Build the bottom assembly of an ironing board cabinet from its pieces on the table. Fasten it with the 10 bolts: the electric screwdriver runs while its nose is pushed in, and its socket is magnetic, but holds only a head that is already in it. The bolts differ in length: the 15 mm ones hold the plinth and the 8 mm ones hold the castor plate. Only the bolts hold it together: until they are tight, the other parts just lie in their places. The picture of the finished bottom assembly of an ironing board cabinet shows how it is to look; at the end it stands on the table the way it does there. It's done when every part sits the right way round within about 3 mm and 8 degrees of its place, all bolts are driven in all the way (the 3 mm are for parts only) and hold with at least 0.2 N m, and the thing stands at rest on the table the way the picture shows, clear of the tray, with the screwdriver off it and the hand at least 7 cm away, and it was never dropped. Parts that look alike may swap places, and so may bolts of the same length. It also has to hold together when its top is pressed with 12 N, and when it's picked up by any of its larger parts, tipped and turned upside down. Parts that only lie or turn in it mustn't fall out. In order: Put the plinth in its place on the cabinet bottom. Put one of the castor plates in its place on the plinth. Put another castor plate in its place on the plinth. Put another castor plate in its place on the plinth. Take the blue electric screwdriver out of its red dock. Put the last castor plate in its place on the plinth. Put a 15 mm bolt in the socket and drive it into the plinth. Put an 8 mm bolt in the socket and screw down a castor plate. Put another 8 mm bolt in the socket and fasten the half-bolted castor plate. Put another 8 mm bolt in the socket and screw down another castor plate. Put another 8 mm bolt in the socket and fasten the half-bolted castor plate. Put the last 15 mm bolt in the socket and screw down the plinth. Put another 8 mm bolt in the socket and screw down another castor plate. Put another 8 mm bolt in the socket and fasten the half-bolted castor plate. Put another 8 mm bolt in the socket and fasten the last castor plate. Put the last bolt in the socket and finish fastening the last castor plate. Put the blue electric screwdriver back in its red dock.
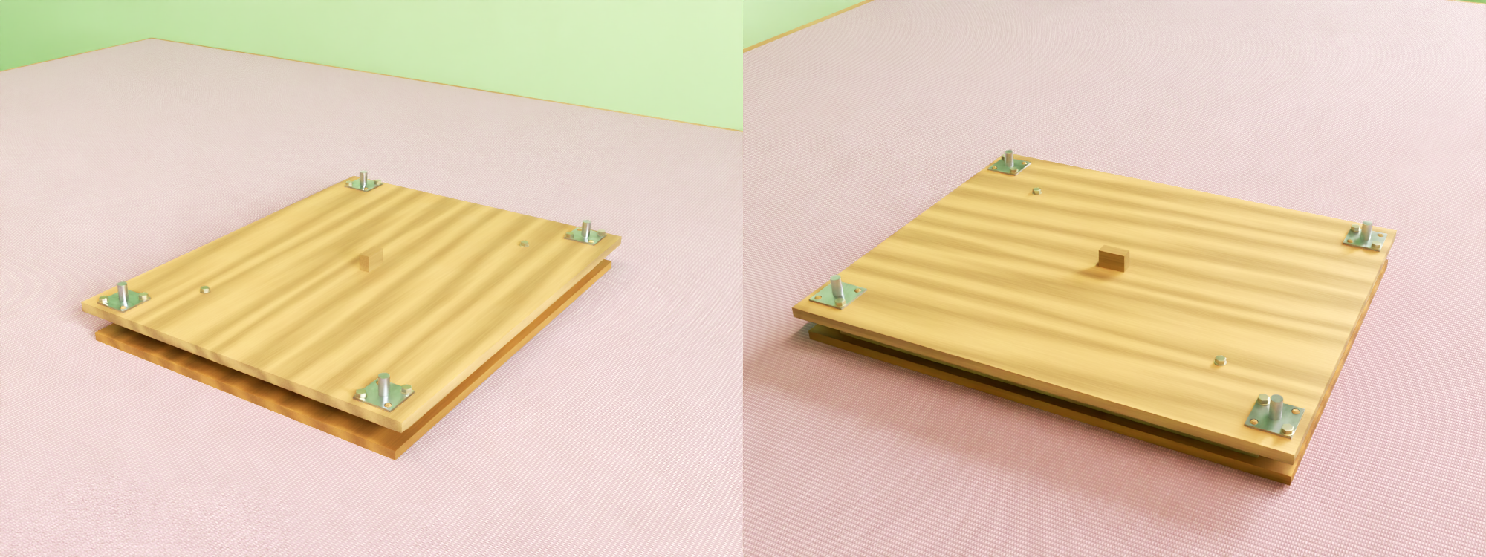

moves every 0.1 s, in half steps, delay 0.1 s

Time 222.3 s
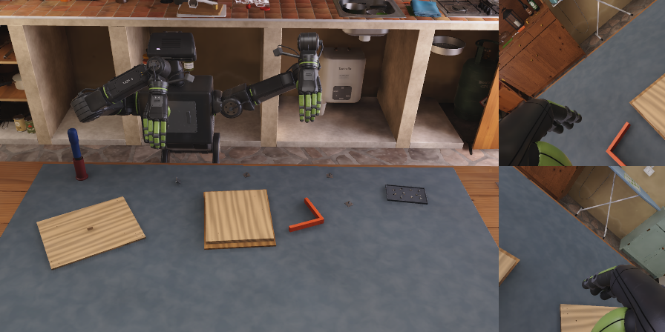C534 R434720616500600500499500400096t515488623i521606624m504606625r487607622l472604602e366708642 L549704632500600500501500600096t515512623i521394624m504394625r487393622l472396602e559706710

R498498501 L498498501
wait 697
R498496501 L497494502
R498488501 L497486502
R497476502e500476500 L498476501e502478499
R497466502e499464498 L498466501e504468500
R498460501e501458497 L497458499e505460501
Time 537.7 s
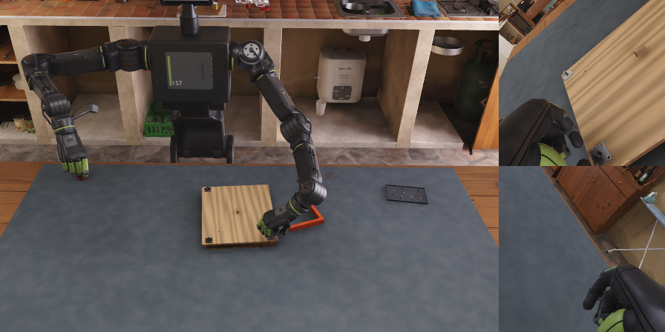C534 R375732577502600498549498413016t517525607i517568608m507544574r490540566l479539559e323682664 L524785565493600499600507505006t518468606i518438608m506456574r490460566l479461559e545724635

hold
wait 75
Ri500501500
Rt510505503i499511506m499500507r500500501
Rt530519503i502533510m498509531r499501519l500499506
Rt544536495i508557500m497551551r496523547l496507529
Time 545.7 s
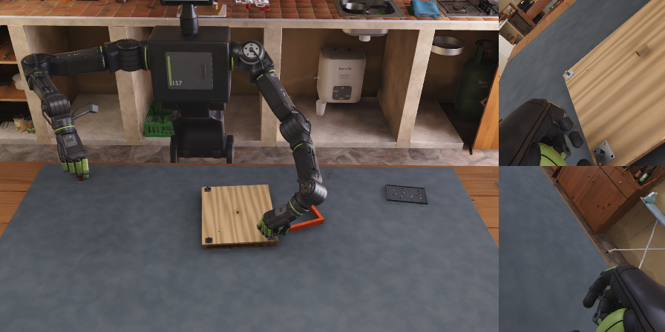C534 R375732577502600498549498413018t531531610i516584615m506544587r490539572l479539561e323682664 L524785565493600499600507505006t518468606i518438608m506456574r490460566l479461560e545724635

Rt540550480i515560481m499603522r490574547l483541544
Rt518546476i511540476m501599487r488600509l470578518
Rt504526484i509517484m503551477r492576481l476572491
Rt500510492i505505494m501516485l490538480
Rt498503499m500506493r499511487l499512488
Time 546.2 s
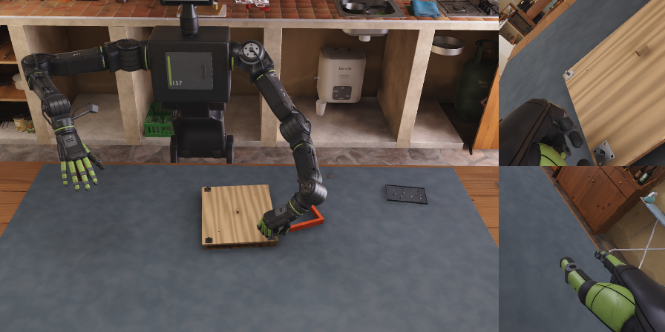C534 R375732577502600498549498413048t570585588i532646594m506652604r478641602l451616590e323682664 L524785565493600499600507505006t518468606i518438608m506456574r490460566l479461560e545724635

Rt499502499m500504495l501505494
hold
Rr500501499
hold
R500502500499502498500
R497506499497506495500
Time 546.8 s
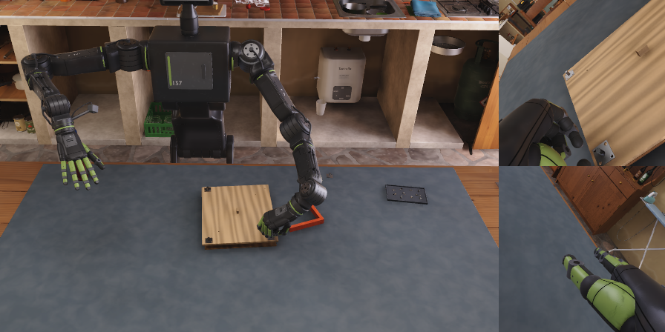C534 R376732577502600498549498413049t569588586i534646593m505657598r477648593l451624582e323682664 L524785565493600499600507505006t518468606i518438608m506456574r490460566l479461560e545724635

R495510499495510491500
R493512500493512485500
R490514499491514482500
R486518499490516480500
R484518500489518478500
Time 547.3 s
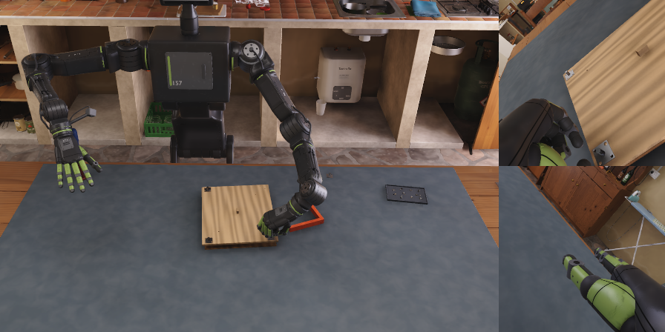C534 R374735576513599491538487409049t569588586i534646593m505657598r477648593l451624582e321684669 L524785565493600499600507505006t518468606i518438608m506456574r490460566l479461560e545724635

R479518504488522477500
R476520507486522473500
R472520515486522469500
R467518523485524467500
R462516530486524466500
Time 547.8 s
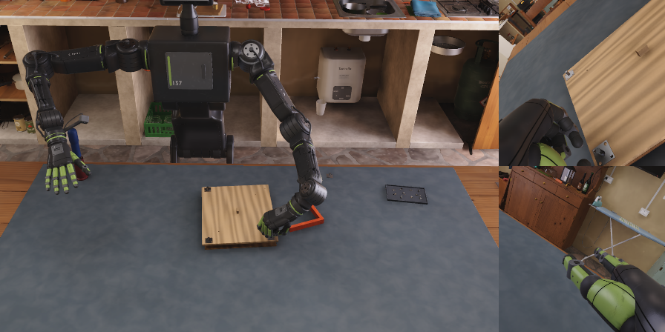C534 R369740576531592477517471406049t569588586i534646593m505657598r477648593l451624582e319685678 L524785565493600499600507505006t518468606i518438608m506456574r490460566l479461560e545724635

R461514540486524466500
R459512551487524463500
R456508562488522461500
R456504574489518460500
R456498585492516460500e503462543
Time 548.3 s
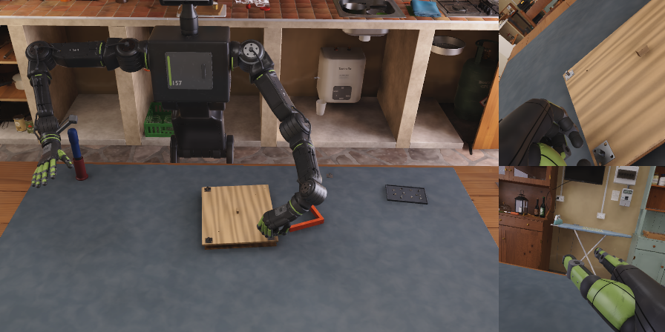C534 R357744589554571455481459411049t569588586i534646593m505657598r477648593l451624582e318680695 L524785565493600499600507505006t518468606i518438608m506456574r490460566l479461560e545724635

R457492594494514459500 Le501496497
R457486599496512458500e508450533
R463480605497508460500
R465464611498506459500e510434517
R467456607499504461500e512438512
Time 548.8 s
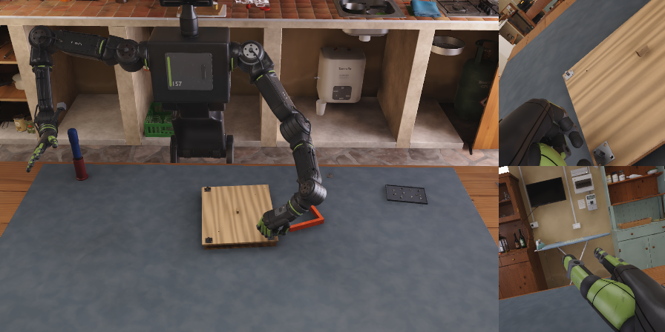C534 R346740615570545444456466417049t569588586i534646593m506657598r477648593l451624582e320666704 L524785565493600499600507505006t518468606i518438608m506456574r490460566l479461560e545723635

R472452599499502463500e514442503
R477450593501498464500e516448500
R483442588502496466500e517448494
R486440581502496468500e516450488
R489440570501496471500e516456483
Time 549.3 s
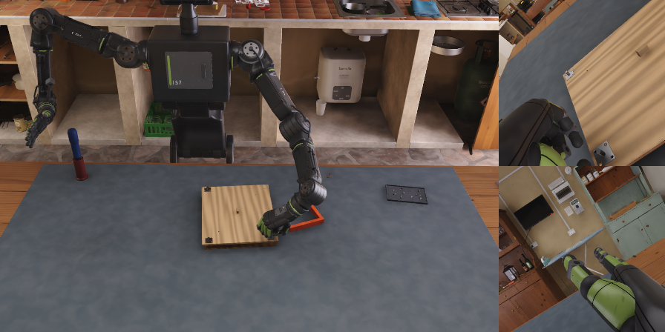C534 R339725641580521444446484417049t569588586i534646593m506657598r477648593l451624582e325650704 L524785565493600499600507505006t518468606i518438608m506456574r490460566l479461560e545723635

R493444558503494475500e516462483
R497448549503494477500e513468483
R497452542502496480500
R498460532501496483500e509480485
R500470523502496487500
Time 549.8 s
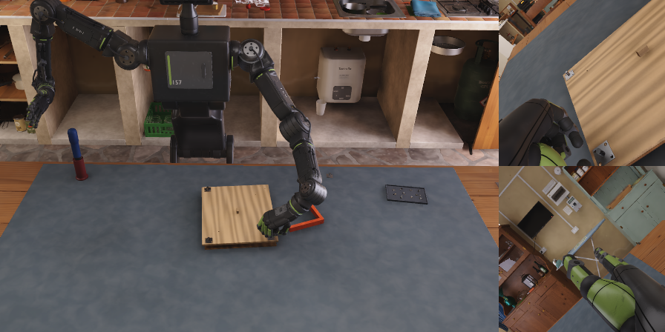C534 R338710654585505447447497415049t569588586i534646593m506657598r477648593l451624582e329641700 L524785565493600499600507505006t518468606i518438608m506456574r490460566l479461560e545723635

R500480516500498493500
R502488511500498496500
hold
hold
R501498502
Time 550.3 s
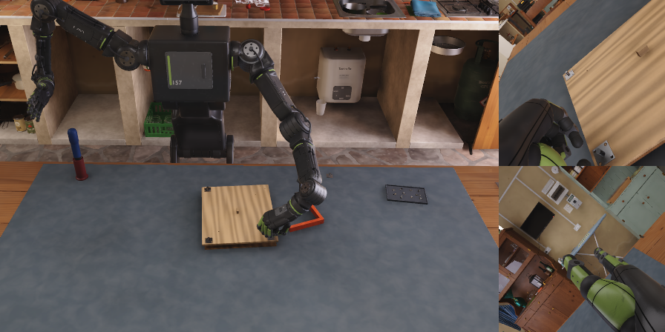C534 R338707657586500449449501414049t569588586i534646593m506657598r477648593l451624582e329640699 L524785565493600499600507505006t518468606i518438608m506456574r490460566l479461560e545723635

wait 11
R502500503
R504506502
R505514504
R505530504
R505546501
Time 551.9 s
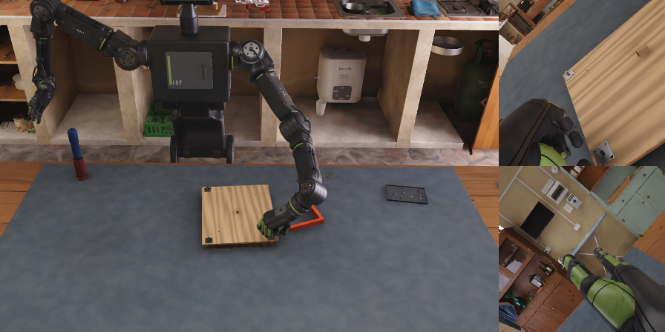C534 R338711657586500449449500414049t569588586i534646593m506657598r477648593l451624582e328643699 L524785565493600499600507505006t518468606i518438608m506456574r490460566l479461560e545723635

R508562502
R513574502
R515578502
R517578501
R520576502499500503500
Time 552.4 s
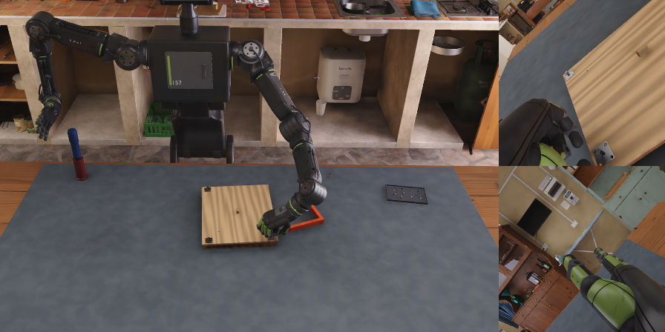C534 R341731657586500449449500414049t569588586i534646593m506657598r477648593l451624582e320662697 L524785565493600499600507505006t518468606i518438608m506456574r490460566l479461560e545723635

R523572503
R523558503
R524544502
R526530500
R529518501
